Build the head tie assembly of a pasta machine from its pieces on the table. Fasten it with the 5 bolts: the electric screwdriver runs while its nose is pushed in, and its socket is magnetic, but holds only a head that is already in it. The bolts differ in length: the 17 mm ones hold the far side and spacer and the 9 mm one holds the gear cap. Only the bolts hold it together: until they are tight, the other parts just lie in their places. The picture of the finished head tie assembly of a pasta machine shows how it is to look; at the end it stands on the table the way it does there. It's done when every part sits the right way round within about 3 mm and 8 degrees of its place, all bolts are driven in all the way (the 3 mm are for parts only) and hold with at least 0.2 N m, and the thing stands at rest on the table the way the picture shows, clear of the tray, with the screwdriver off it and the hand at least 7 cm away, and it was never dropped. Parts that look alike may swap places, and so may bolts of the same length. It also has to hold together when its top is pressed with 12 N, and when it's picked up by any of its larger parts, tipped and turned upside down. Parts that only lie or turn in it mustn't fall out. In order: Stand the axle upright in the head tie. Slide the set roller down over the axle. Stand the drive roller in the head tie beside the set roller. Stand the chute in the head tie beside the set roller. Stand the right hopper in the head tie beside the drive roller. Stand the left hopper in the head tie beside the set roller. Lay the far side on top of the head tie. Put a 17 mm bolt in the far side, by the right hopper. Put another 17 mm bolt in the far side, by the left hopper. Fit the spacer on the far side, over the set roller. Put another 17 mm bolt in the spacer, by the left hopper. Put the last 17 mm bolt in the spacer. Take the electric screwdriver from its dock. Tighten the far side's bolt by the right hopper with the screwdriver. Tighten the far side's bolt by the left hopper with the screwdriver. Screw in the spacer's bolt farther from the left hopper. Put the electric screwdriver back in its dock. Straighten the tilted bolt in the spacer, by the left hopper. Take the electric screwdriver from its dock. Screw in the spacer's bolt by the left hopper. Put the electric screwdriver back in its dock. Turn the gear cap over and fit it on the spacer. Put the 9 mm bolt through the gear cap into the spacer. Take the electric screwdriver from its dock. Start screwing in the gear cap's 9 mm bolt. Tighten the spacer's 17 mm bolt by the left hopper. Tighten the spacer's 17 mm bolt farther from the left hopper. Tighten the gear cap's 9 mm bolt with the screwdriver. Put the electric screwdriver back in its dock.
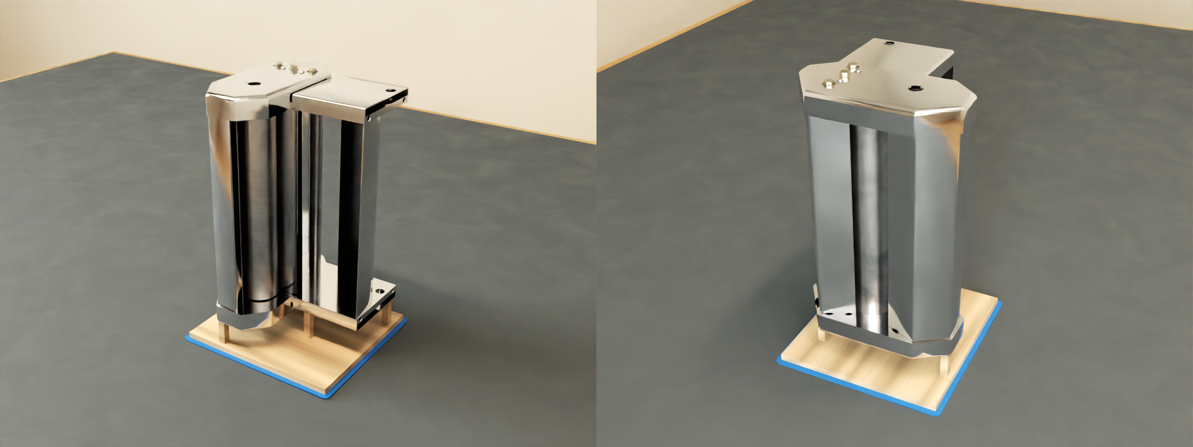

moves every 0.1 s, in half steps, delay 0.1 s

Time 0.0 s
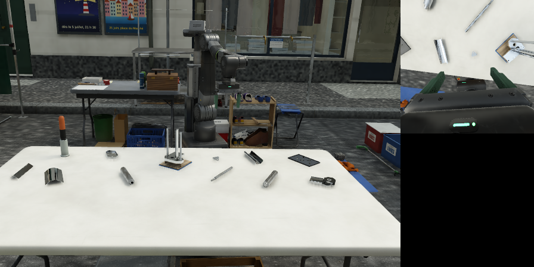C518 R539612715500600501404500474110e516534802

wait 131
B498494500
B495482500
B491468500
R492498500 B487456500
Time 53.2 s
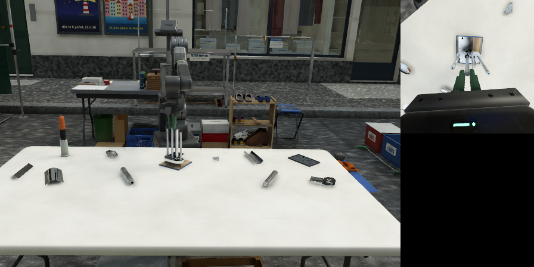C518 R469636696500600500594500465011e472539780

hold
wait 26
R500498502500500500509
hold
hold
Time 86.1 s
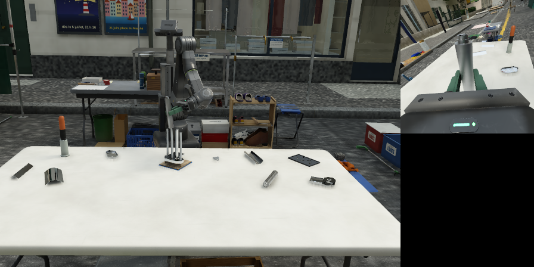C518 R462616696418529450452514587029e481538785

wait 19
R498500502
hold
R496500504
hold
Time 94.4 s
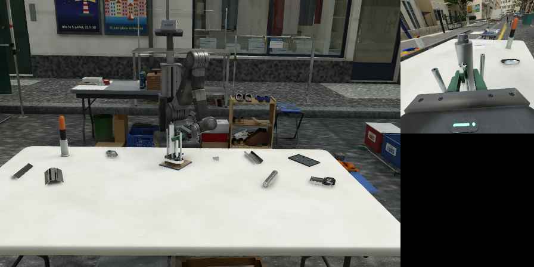C518 R466650694415522453452501588029e499555755

hold
hold
R498498500500500502500
hold
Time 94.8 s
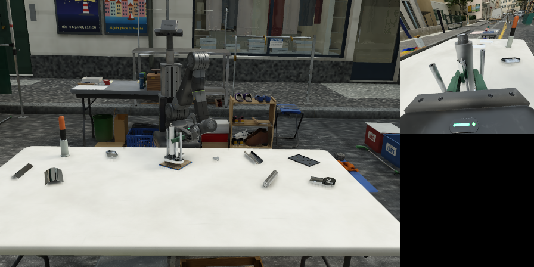C518 R466652694415522453452501588029e500556754

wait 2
R498500502
R498500502500498500500
R498502500500490500500
R498502500500488502500
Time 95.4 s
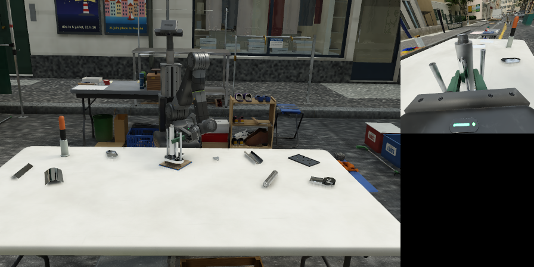C518 R466652694415522452451500587029e500556754

R498502502498500502500
R498502502500514502500
R498502502500518502500
R498502502500514500500
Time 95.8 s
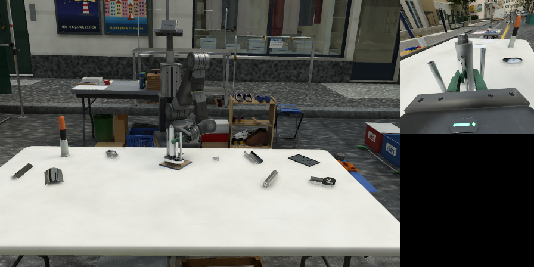C518 R466653694414522454453500588029e501557752

R498500502500500500500
R498498502500488500500
R498500500498482500500
R498500500500486500500
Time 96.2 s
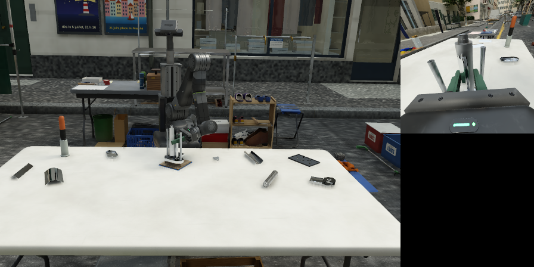C518 R466653694414522453452500588029e500557752

R498502502500500502500
R498502502500512502500
R498504502500518502500
R498502502500514500500
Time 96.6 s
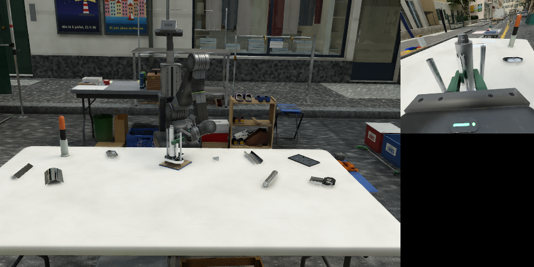C518 R466654694415522452451500587029e500557752

R498502502500500500500
R500500502500490500500
R500500502500492500500
hold
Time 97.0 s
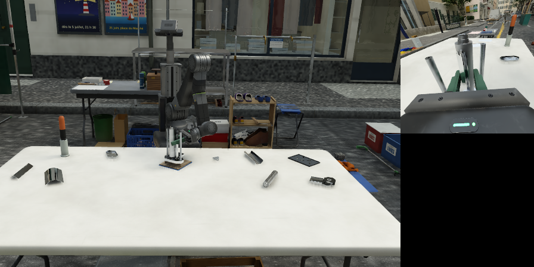C518 R466655694414522453452500588029e501558751

hold
hold
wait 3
R498502502
R498506502
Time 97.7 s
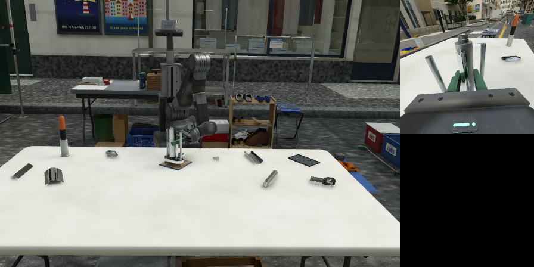C518 R466655694415522453452500588029e501558751

R500506502
R500504502
R498502502
R498502502
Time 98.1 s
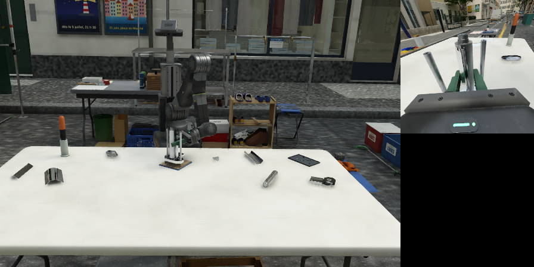C518 R466657694414522453452500588029e502559750

R500504502
hold
R498498502
hold
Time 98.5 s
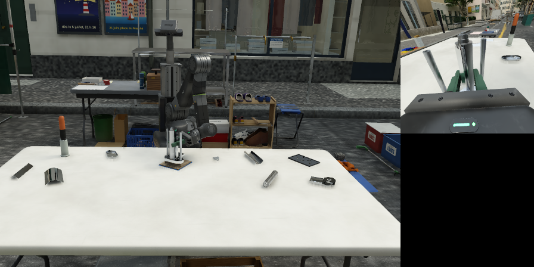C518 R466657694414522453452500588029e502560749

R498498502
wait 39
R498498502500500500514
R498498502500500500506
hold
hold
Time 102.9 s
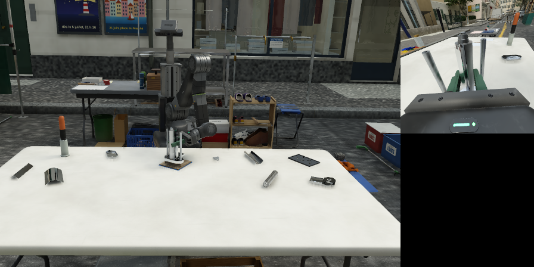C518 R466657694415522453452500588030e502559750

R500500502
R512496507
R527492517500500500511
R542488526500498502500
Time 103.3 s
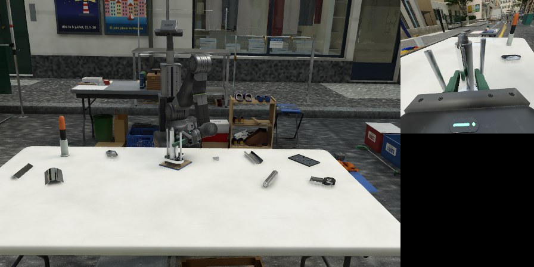C518 R467657695415522453452500588035e502559750

R548486529502498502500
R547488521512496505500
R541494508525492511500
R540498494529490512500
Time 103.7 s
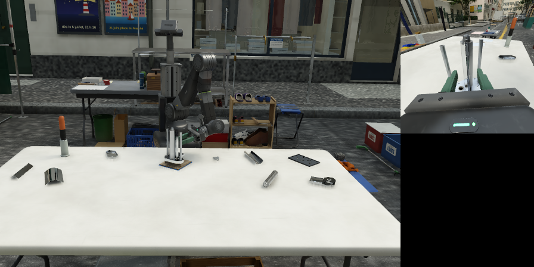C518 R479654700415523452449489585046e510558758

R541500486531488512500
R543502484531488514500
R545502481531488514500
R547504477531486514500
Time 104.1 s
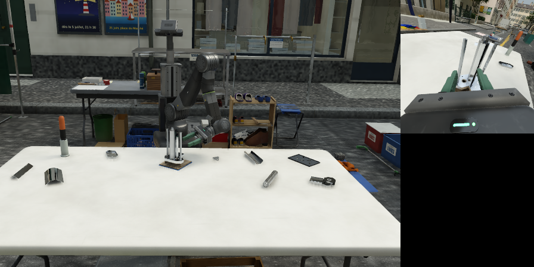C518 R487655697417525450444468577046e512559759

R547504477531486514500
R549504477531486514500
R549504477531486514500
R551506477529486514500
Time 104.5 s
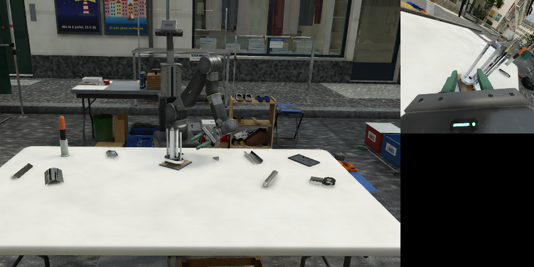C518 R499656691420529448442443558046e518562758

R551504477529486514500
R551504477529484514500
R551504477529484514500
R553504477529484514500
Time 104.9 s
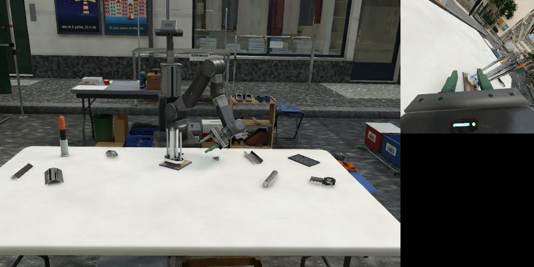C518 R509657686422532446444427539046e521565758

R553504477529484514500
R553504479529482514500
R553504481529482514500
R551504483527482517500
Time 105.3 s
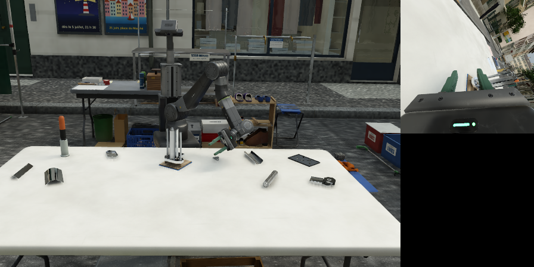C518 R522659681425535444449415515046e526568757

R551504483527482517500
R553504483527482515500
R553504485527482515500
R551506487527482517500
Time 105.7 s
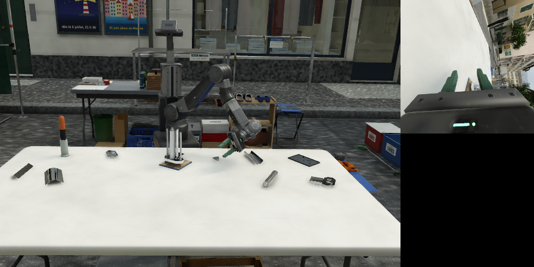C518 R533660677428539442459409490046e530573757

R551506487525480517500
R553504487525480517500
R553504489525480517500
R554504491525480517500
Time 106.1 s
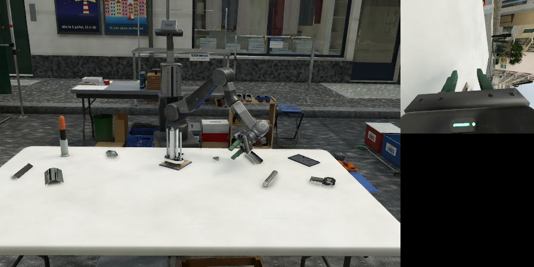C518 R545661674431541440474409467046e535577757

R552504491525480517500
R552502493525478517500
R550504493525478517500
R550502495523478517500
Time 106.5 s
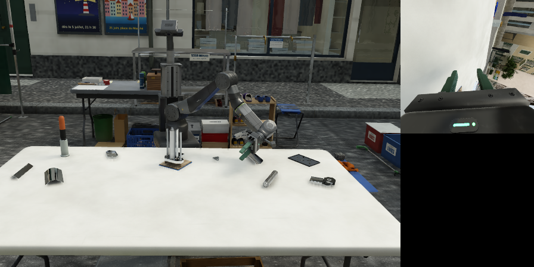C518 R557663672435544438493415447046e540582757

R552502495523478517500
R550504495523478517500
R548504497521478517500
R546504499521478517500
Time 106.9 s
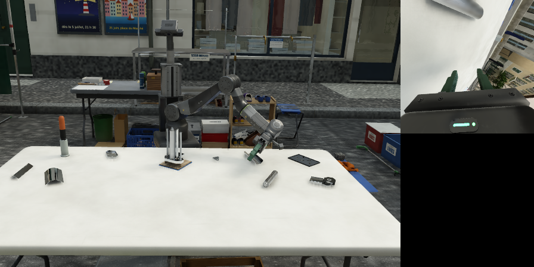C518 R570664671440548436516428432046e545589758

R546504499521476517500
R544504500521476519500
R544504502521476519500
R544502502521476517500
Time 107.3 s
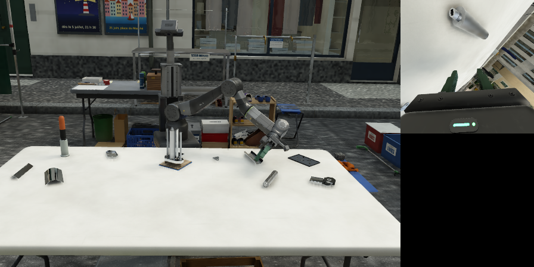C518 R579665671444550434535442427046e548592759

R544504502519476517500
R540504502519476519500
R538506502519474519500
R536504502517474519500
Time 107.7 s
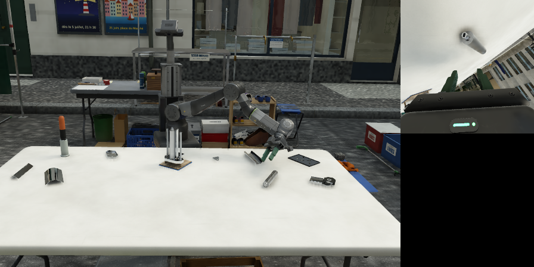C518 R589667671449553432555460427046e552597760

R534504504517474519500
R532506504517474519500
R530504502517474519500
R524508501515476519500
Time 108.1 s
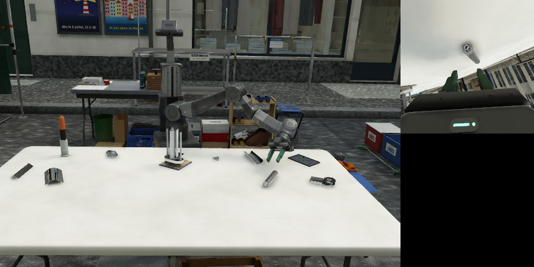C518 R598668671456556430575481437046e555602761

R518510499515476517500
R512510497513478515500
R506506496511480513500
R499512490507486510500
